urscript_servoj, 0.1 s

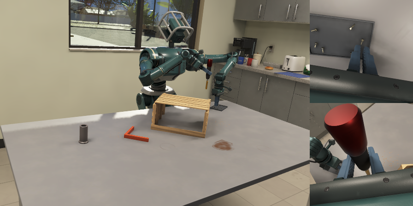R joints 70 32 -50 120 -119 69 27, 476 6 300, 54 68 -49, 78 -62 0, 29. L joints 106 46 -123 116 -89 66 85, 398 200 40, 0 1 -100, 32 -95 -1, 7. Torso joints 303. Base. Camera 1801 -1319 589, -79 54 -28, 54 84 8
servoj([1.2280, 0.5644, -0.8764, 2.1003, -2.0715, 1.2040, 0.4675]) # right
rq_move(188) # right
servoj([1.8526, 0.8076, -2.1551, 2.0298, -1.5573, 1.1527, 1.4910]) # left
rq_move(239) # left
set_torso([0.303])
set_base([0.000, 0.000, 0.0000])

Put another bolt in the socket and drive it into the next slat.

servoj([1.2284, 0.5652, -0.8752, 2.1015, -2.0706, 1.2039, 0.4679]) # right
rq_move(255) # right
servoj([1.8210, 0.8030, -2.1666, 2.0217, -1.5906, 1.1289, 1.4390]) # left
rq_move(235) # left
